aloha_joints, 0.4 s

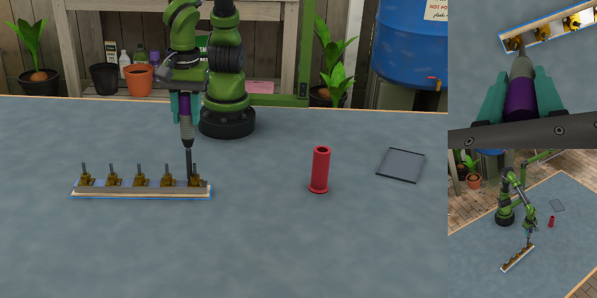R joints 8 5 0 111 -21 76 155, 339 -49 194, 0 0 -100, -7 -100 0, 31. Camera 1293 145 668, -86 -10 -50, -11 99 -1
[0.138, 0.081, -0.006, 1.943, -0.371, 1.323, 2.700, 0.33]

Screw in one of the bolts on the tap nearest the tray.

[0.138, 0.083, -0.007, 1.954, -0.365, 1.303, 2.708, 0.00]
